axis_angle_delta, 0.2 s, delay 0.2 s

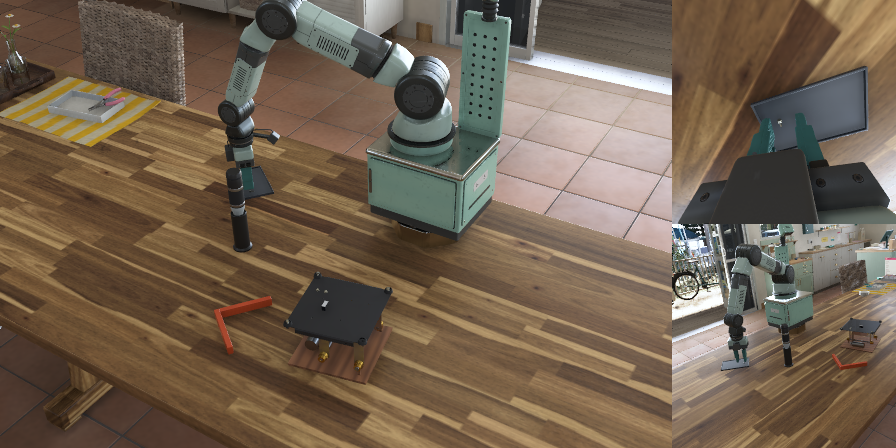R 112 -501 36, -2 2 -100, -72 -69 0, 30. Camera 1577 808 1263, -67 -47 -58, -55 83 -4

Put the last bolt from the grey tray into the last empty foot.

position: 0.0 0.1 0.0; rotation: 0.00 0.00 -1.00 25.5
